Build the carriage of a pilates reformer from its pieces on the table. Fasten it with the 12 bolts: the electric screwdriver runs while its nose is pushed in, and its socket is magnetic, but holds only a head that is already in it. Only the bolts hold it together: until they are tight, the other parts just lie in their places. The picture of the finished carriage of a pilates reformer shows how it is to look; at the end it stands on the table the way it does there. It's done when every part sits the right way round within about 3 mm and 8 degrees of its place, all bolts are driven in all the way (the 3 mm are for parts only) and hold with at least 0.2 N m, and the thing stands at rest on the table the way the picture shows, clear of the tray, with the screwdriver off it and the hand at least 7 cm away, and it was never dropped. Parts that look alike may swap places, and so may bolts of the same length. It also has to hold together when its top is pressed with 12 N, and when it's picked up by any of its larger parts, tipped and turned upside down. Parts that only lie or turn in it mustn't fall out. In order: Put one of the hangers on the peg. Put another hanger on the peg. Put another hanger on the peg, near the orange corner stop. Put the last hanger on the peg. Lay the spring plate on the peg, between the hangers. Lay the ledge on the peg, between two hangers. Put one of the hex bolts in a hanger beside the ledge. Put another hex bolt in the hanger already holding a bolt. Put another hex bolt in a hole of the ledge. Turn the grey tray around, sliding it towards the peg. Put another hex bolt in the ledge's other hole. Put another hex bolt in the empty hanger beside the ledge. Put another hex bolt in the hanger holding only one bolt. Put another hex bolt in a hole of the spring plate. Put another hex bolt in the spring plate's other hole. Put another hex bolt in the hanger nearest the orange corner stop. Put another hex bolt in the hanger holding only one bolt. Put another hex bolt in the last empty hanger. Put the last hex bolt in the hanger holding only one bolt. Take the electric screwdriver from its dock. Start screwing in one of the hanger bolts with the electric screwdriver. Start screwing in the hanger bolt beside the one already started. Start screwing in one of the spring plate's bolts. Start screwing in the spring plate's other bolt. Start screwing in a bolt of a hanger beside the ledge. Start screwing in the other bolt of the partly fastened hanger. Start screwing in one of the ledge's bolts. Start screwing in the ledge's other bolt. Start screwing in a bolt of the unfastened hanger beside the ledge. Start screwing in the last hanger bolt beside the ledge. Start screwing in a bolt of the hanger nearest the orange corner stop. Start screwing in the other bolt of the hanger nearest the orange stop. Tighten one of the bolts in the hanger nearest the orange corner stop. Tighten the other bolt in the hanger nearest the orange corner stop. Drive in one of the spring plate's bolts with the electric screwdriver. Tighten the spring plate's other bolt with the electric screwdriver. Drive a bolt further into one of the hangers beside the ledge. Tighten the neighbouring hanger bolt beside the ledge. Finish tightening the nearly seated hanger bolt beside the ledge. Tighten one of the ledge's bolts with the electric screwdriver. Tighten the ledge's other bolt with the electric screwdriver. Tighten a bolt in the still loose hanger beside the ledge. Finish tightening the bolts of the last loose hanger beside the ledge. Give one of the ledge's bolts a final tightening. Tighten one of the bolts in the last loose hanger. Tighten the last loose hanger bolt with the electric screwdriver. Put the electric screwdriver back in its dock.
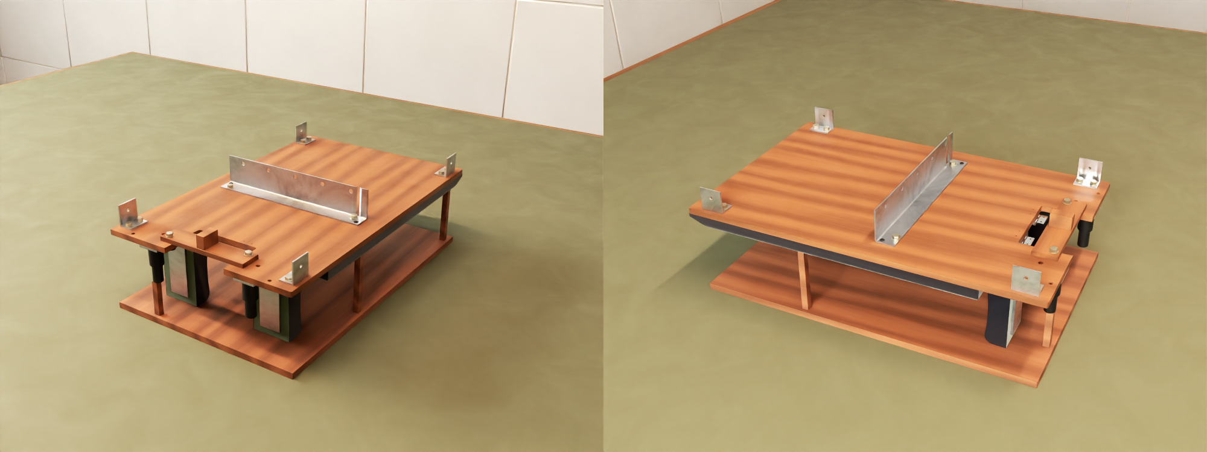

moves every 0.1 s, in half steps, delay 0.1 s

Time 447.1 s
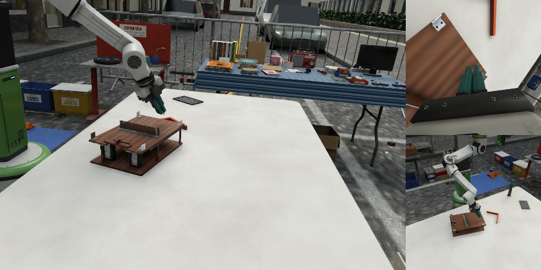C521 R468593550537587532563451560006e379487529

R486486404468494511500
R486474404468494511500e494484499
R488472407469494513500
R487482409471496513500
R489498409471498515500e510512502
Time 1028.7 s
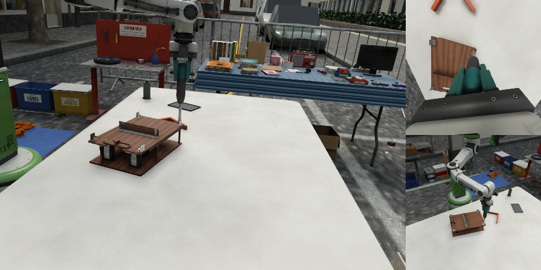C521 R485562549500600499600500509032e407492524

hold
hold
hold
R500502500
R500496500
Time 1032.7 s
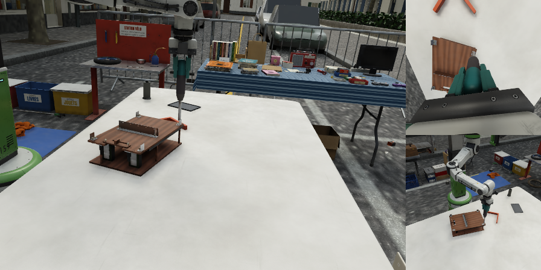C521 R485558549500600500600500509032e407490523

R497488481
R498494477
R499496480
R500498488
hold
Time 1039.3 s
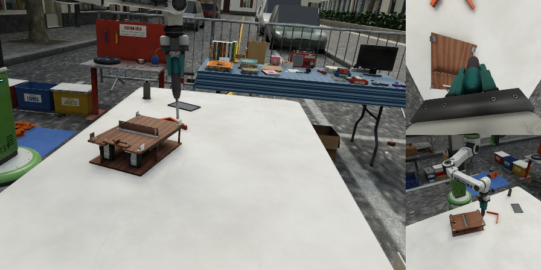C521 R479557547511599496599490509032e398490519

R485516505
R496510501
R498506500
hold
R500500498
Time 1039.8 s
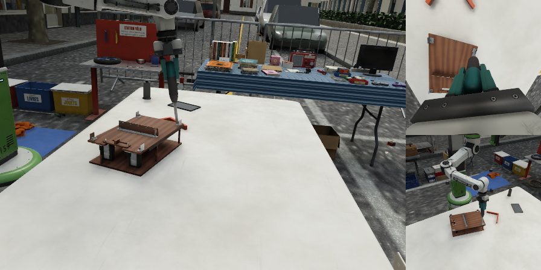C521 R476561548516599495598485509032e392493517

hold
R500500500
hold
hold
hold
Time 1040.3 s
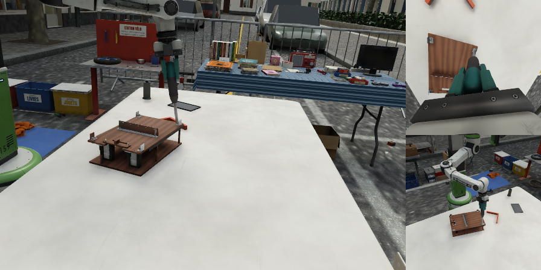C521 R476561548516599495598484509032e392493517

hold
hold
hold
hold
R500500500
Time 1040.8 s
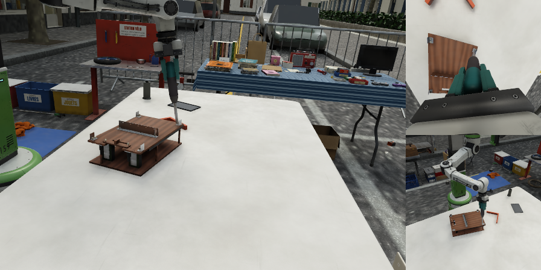C521 R476561548516599495598484509032e392493517

hold
hold
hold
hold
hold
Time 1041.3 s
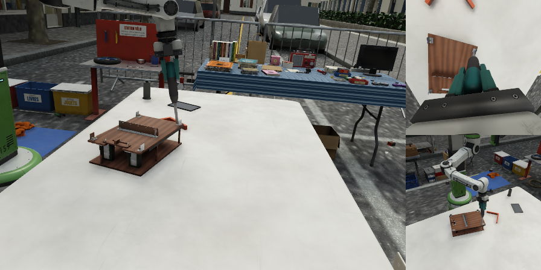C521 R476561548516599495598484509032e392493517

R500500500498500500500
hold
R507498497499500504500
R515498495503500509500
R521498494504500513500
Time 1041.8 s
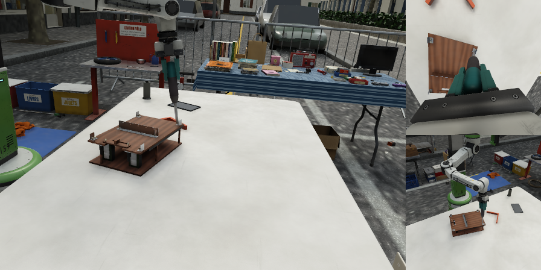C521 R477561548514599496599486509032e393493518

R524498492504500513500
R524498492504500513500
R524498492502500513500
R519498495501500508500
R509498497
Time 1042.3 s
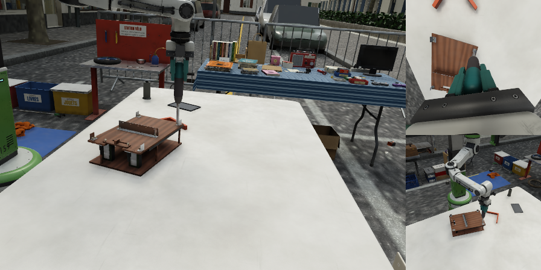C521 R483561546500600500600500509032e404492522

hold
hold
hold
hold
hold
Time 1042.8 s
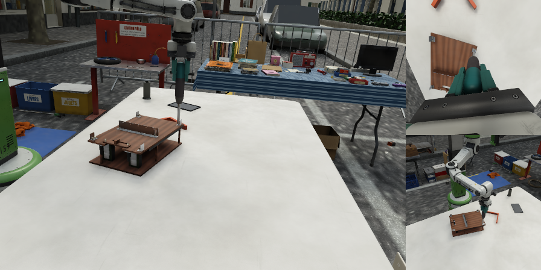C521 R484561546500600500600500509032e405492523

hold
R500498500
R500500500
hold
hold
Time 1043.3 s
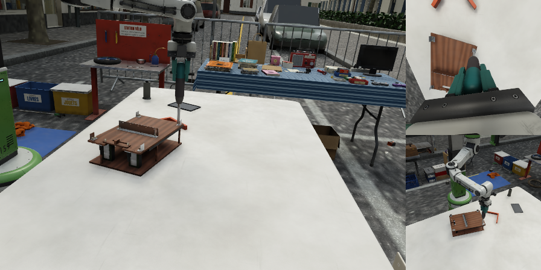C521 R484561546500600500600500509032e405492523

hold
hold
hold
hold
hold
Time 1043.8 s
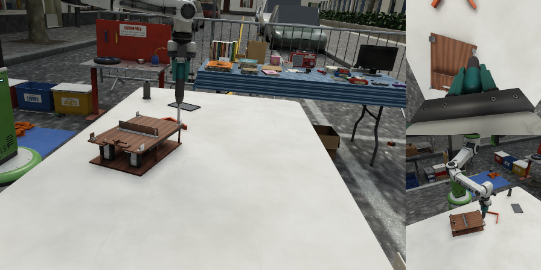C521 R484561546500600500600500509032e405492523

R500498500500492500500
R500498500500458500500
R500498500500424500500
R498498502500410500500
R497498504500426500500
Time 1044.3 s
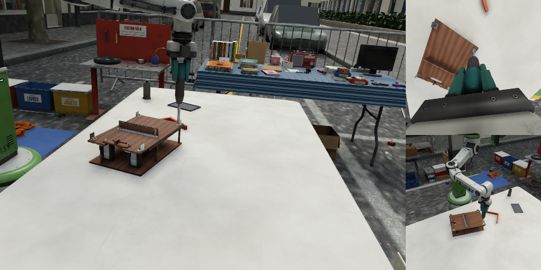C521 R484561546500600500592500538032e406491523

R498498502502492500500
R498498502502558500500e496512499
R498498500502588500500
R498498500500584500500
R500496498500550500500
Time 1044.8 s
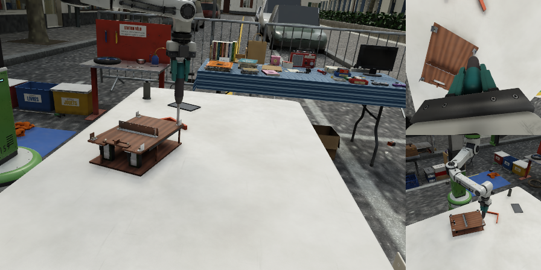C521 R483561546500600500595500531032e405492522

R502492500500526500500
R502492500500544500500
R502496500500566500500
R500502502500548500500
R500502502500508500500
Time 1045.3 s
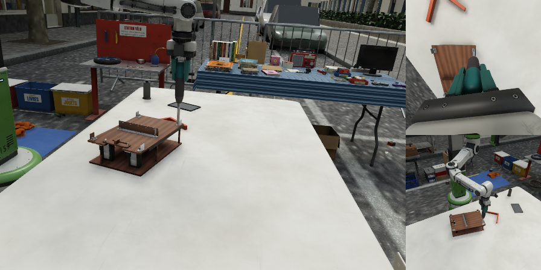C521 R484561546500600500597500477032e405492523

R498500502500460498500
R498498502500432498500
R498496500500452500500
R500494500500492500500
R500494498502540500500
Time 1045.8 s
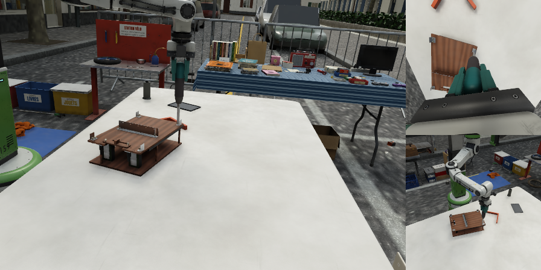C521 R484561546500600500600500508032e405491522

R500494498500566500500e498510502
R500500498500548500500
R500502500500508500500
R498500500500460500500
R498498502500434500500
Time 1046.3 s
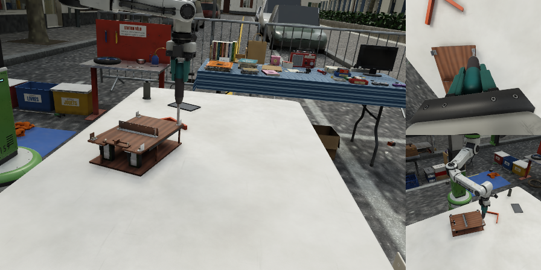C521 R484561546500600500598500481032e405493523

R498496502500452500500
hold
R500496500
hold
hold
